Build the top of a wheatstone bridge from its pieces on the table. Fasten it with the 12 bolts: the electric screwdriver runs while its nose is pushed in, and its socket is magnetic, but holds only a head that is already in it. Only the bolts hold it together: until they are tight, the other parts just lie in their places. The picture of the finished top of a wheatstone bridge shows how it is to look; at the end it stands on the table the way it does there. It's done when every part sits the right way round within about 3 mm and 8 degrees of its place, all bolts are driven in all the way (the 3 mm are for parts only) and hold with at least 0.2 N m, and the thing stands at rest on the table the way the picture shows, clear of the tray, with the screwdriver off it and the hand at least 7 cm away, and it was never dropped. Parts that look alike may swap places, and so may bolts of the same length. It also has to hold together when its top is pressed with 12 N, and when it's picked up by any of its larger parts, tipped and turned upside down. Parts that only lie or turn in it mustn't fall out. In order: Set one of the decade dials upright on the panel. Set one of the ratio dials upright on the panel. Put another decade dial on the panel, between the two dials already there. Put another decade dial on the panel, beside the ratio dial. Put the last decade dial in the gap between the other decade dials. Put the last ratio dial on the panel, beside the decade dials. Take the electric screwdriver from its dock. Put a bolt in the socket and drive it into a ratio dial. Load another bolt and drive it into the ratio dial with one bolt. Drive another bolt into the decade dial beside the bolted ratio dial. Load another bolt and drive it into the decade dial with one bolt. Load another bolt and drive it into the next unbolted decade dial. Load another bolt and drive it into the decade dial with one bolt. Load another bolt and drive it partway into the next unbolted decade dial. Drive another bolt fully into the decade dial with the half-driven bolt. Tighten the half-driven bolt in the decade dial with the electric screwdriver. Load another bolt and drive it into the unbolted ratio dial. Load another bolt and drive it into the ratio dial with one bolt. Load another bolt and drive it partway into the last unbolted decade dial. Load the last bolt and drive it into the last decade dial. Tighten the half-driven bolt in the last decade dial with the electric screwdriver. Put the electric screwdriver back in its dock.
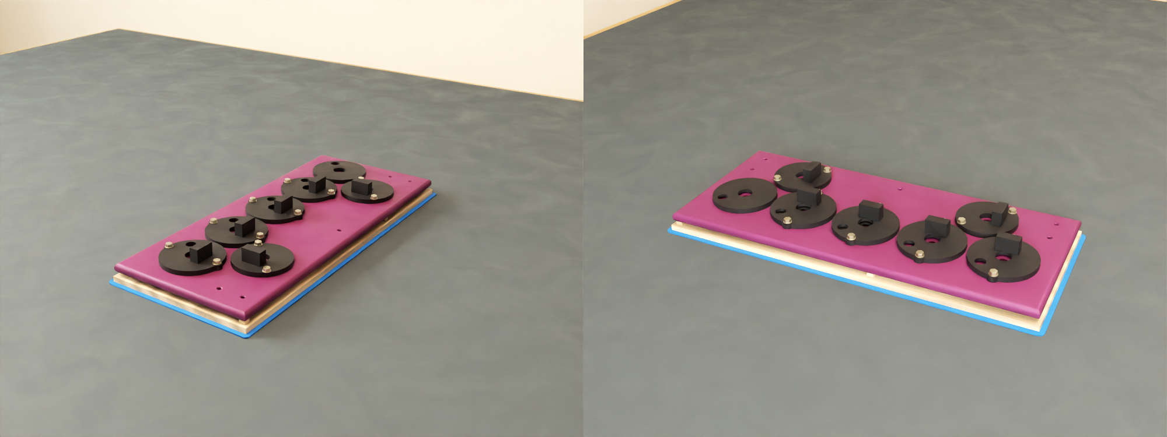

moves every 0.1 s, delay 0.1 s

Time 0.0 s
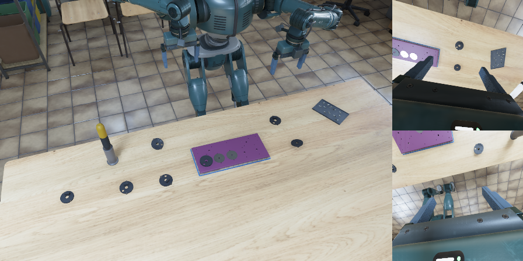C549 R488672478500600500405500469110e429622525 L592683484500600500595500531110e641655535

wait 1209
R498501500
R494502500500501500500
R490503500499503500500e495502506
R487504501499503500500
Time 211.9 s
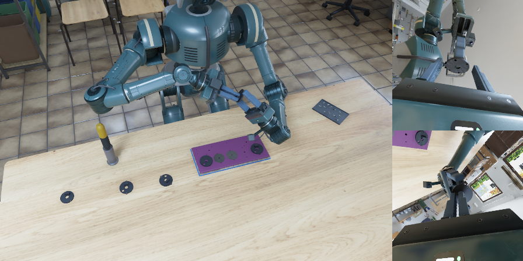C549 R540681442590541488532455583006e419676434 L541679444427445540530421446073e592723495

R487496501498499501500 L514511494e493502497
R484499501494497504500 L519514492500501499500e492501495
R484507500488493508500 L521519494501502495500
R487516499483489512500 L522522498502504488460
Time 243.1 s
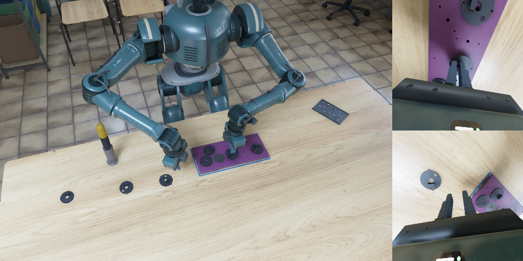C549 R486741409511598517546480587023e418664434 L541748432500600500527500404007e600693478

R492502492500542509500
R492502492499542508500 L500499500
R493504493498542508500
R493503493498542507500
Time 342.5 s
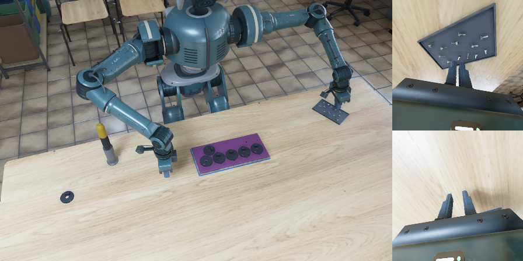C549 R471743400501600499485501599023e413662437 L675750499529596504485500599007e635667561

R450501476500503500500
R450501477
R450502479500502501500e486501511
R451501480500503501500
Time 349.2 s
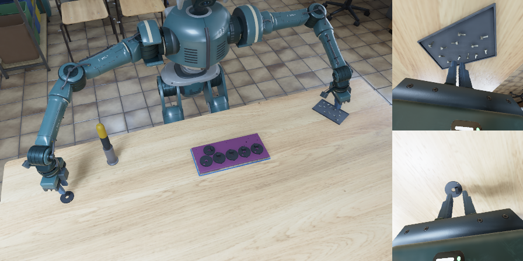C549 R378746384501600500496500600023e391670455 L675750499529596504485500599007e635667561

R499513498
R499517499
R500516499
R500513500
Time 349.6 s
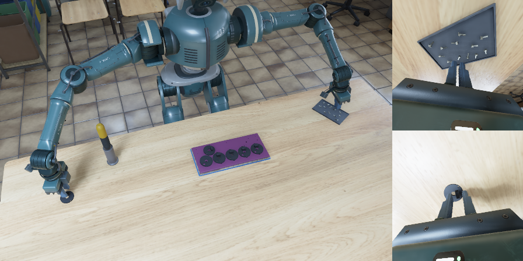C549 R378752384501600499496501600023e393671453 L675750499529596504485500599007e635667561

R500508500
R500504500
R500501499
hold
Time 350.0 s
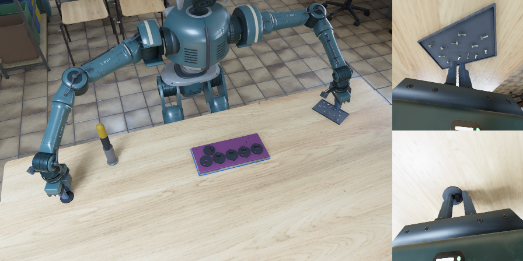C549 R378755384501600499496501600023e394673452 L675750499529596504485500599007e635667561

R500500500
R500500500500500501476
hold
R500500500500500500500
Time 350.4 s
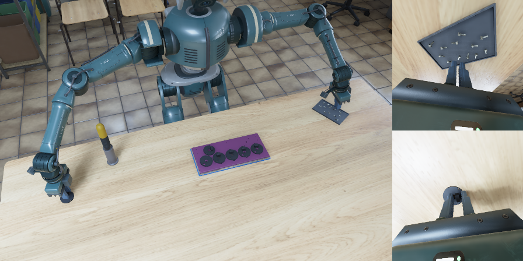C549 R378755384500600499496501600015e394673452 L675750499529596504485500599007e635667561

hold
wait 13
R500499500
R500496500
R500492501
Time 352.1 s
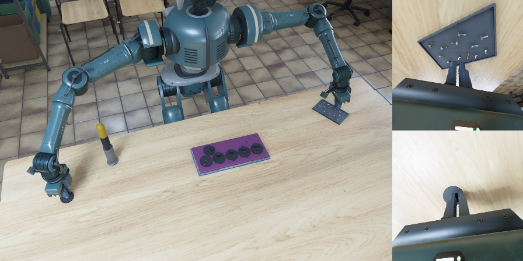C549 R378755384500600499496501600006e394673452 L675750499529596504485500599007e635667561

R501485501
R504480500500501500500
R512481499500503500500
R521485499500505500500
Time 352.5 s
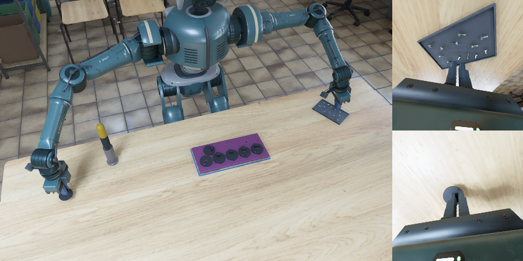C549 R379749384500600498497502600006e392670454 L675750499529596504485500599007e635667561

R534492499500507500500
R543497500501509500500
R548498500501510500500e503493496
R550496500500511499500 Le500501500
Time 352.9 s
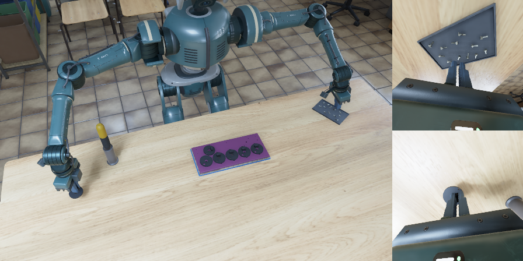C549 R393745384499600499507501600006e391668455 L675750499529596504485500599007e635667561

R551498500500511499500e507494492
R551499500500511500500 Le500502501
R551500501500511500500e512494487
R551501505500512500500 Le500503501
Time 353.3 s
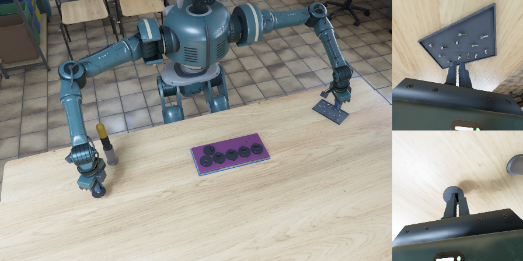C549 R415744383500600498523502597006e394666452 L675750499529596504485500599007e635666561

R551498508500512499500e513492488
R550498513500511499500
R549495518500511499500
R547499523501511500500
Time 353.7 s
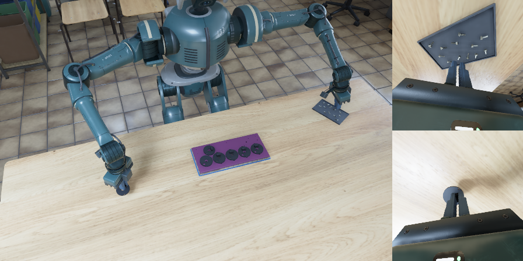C549 R438743387500600498540502592006e399663447 L675750499529596504485500599007e635667561

R546499523500511500500
R546500522500511500500e516494488
R546500523500512499500
R546500523500512500500
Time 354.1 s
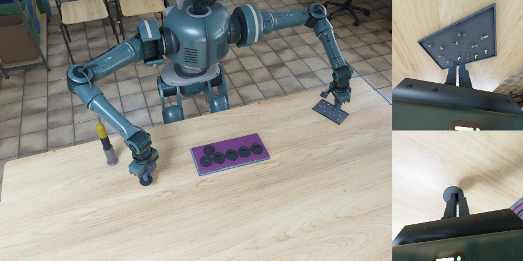C549 R459743397500600498554502584006e405662442 L675750499529596504485500599007e635667561

R545500521500511500500
R544500521501511499500
R545500524501511499500e529496486
R545500526500511500500
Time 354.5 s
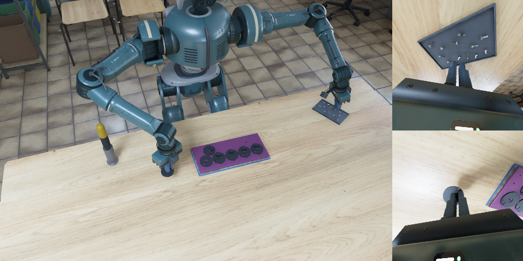C549 R479743406500600499568501573006e415661436 L675750499529596504485500599007e635667561

R545498524500511500500
R545498523500511500500
R547499522500512500500
R548499522500512500500e543498491
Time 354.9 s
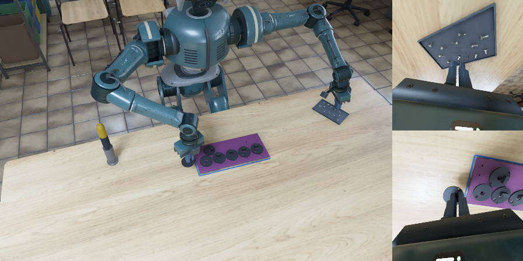C549 R499742417499600499579501561006e430660430 L675750499529596504485500599007e635668561

R547499522500511499500
R546500522500511499500
R546500523500511500500
R547500523500511500500
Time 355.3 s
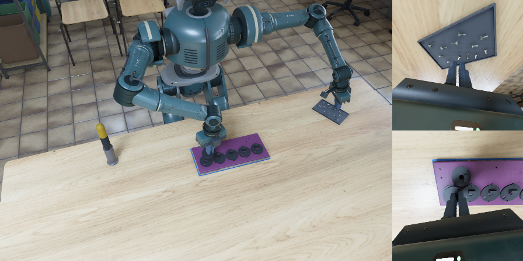C549 R520742427499600499589501546006e450660427 L675750499529596504485500599007e635667561

R547501523500510499500
R546502523500509499500
R545501523500506500500e545502512
R544499522500504500500
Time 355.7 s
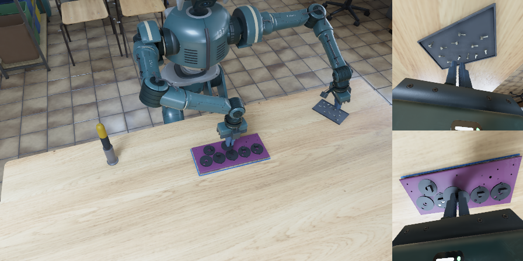C549 R540743437499600499595501531006e470662429 L675750499529596504485500599007e635667561

R539501519
R531505515
R520511511
R512513507
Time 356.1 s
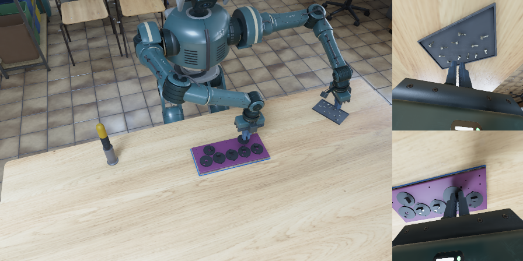C549 R558744445499600500596501528006e487665435 L675750499529596504485500599007e635668562

R505511503
R501507500
R500503500
hold
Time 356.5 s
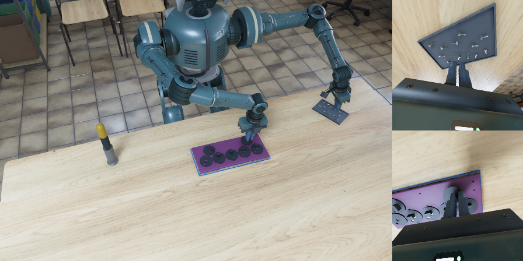C549 R561748447499600500596501528006e491668437 L675750499529596504485500599007e635668562

hold
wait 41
R500502500500500499500
R499503500
R499504500500500499500
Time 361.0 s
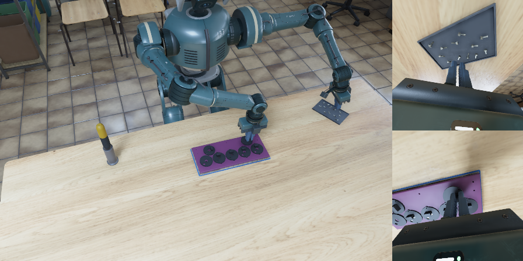C549 R561749447500600499596500528006e490668436 L675750499529596504485500599007e635668562

R500504500
R500503500
R500503500
hold
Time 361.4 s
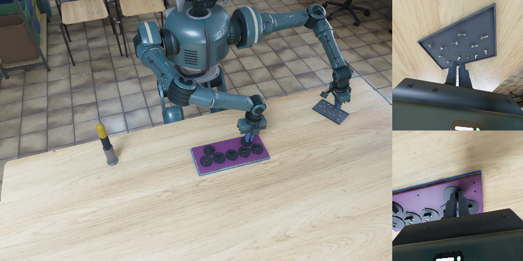C549 R561750447501600499596499528006e490669436 L675750499529596504485500599007e635668562

R500502500
hold
hold
hold
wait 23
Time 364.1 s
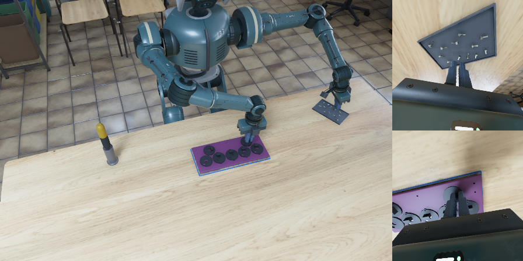C549 R561751447501600499596500528006e490669436 L675750499529596504485500599007e635668562

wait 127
R499501500500500500517 L500502500
L500506500500501500500
R500499500 L501509500500502500500
R500494499 L501509500500502500500
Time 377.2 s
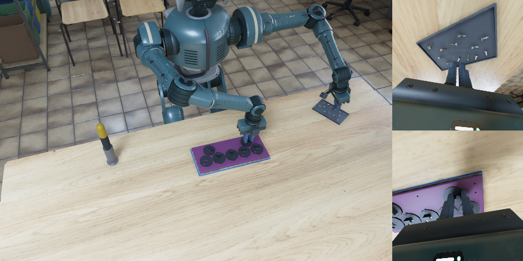C549 R560751447501600500596500528022e490669436 L675752499529596504486500599007e635668561

R499488499 L501508500
R496482499500498500500 L501506500
R490477498500493500527 L501504500
R479475497500487500500
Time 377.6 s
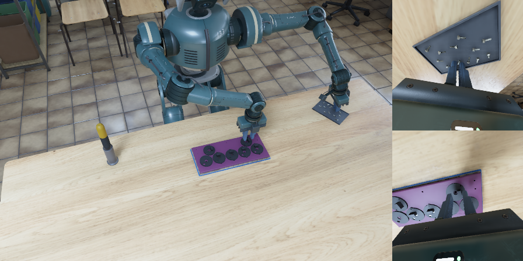C549 R559745447501600499595499531023e489666435 L675755499529596504488500599007e635669560

R469478494500482500500
R461481491500476500500
R455483490500472500500
R454482491500471501500
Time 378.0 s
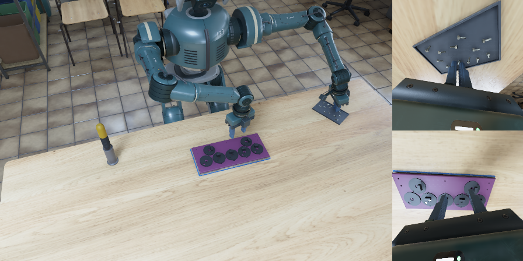C549 R544735444502600499581499558050e475659430 L675755499529596504488500599007e635670560

R454481493500471501500
R453481495500472501500
R452481493500471501500
R452481491500471501500
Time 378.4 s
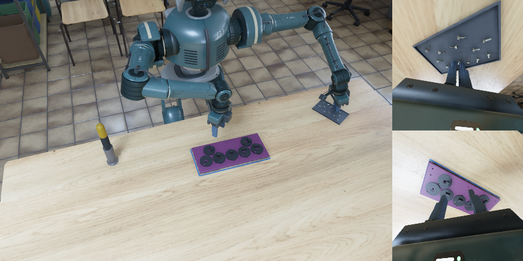C549 R523727441502600499549500587050e453654428 L675755499529596504488500599007e635670560

R453481491500471501500e448492509
R454483492500471501500
R453483492500471501500
R454481492500472501500
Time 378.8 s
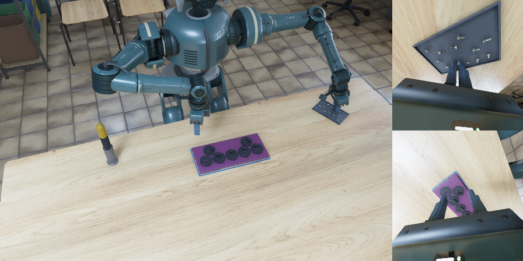C549 R502719438502600499506501600050e430651431 L675755499529596504488500599007e635670560

R454480492501472501500
R455479492501471501500e455502526
R455481491500471501500
R453483492500471501500
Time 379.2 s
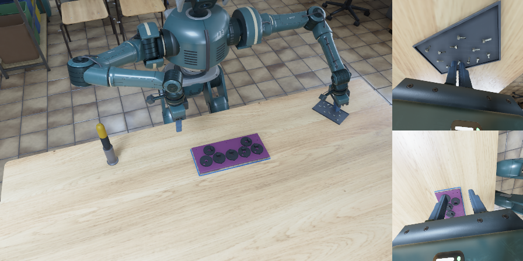C549 R481710434502600499463501593050e409652442 L675755499529596504488500599007e635670560

R452483492500471501500
R453482491500472501500
R453481490500472501500e472510531
R452481491500471501500
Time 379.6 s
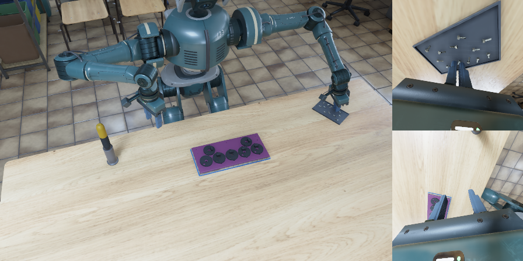C549 R460702431502600499427502569050e392658455 L675755499529596504488500599007e635670561

R451482492500471501500
R450483493500472501500
R451486492500474501500
R452493492501479501500
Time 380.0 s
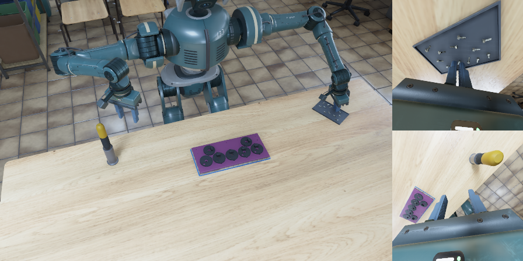C549 R439694428502600499405502531050e382664469 L675755499529596504488500599007e635670560

R454499492501485501500
R458502493500492501500
R465502494500497501500
R476502495500499501500
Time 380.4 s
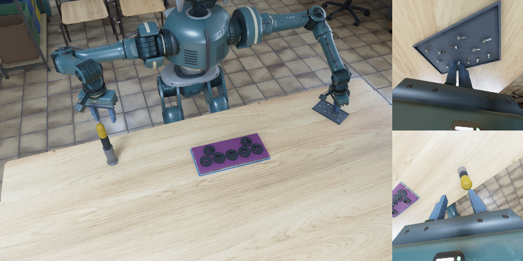C549 R419694425502600500401502512050e378669479 L675755499529596504488500599007e635670560

R486502496
hold
R499500499
hold
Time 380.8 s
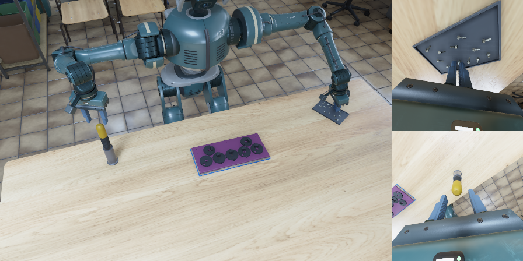C549 R414695424501600500401501512050e377671481 L675755499529596504488500599007e635670560

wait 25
R501501500 L500503501500501500493
R501505500
R501511500
R500518500
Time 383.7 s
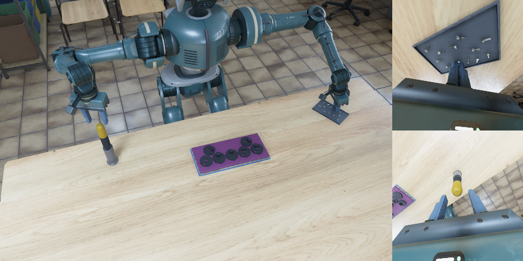C549 R414696424501600500401501512050e377671482 L675755499529596503488500599003e635669561

R500524500
R501529500
R501531500e498507508
R501531500
